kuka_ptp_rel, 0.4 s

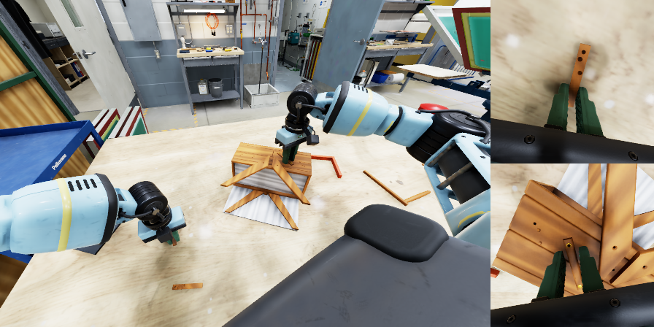R joints 111 66 -79 101 -92 95 -146, 495 -391 167, 0 0 -100, -2 100 0, 19. L joints 126 9 -127 88 -79 55 69, 501 47 12, 0 0 -100, -6 -100 0, 11. Torso joints 393. Base. Head -30 42. Camera 191 -41 543, 64 -37 -67, -50 -87 0

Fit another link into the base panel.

R: PTP_REL {A1 3.00, A2 -0.15, A3 2.52, A4 -0.21, A5 2.84, A6 4.14, A7 1.23}
R: GRIP(22.0)
L: PTP_REL {A1 3.07, A2 2.87, A3 2.37, A4 3.60, A5 1.24, A6 0.84, A7 -2.18}
L: GRIP(9.8)
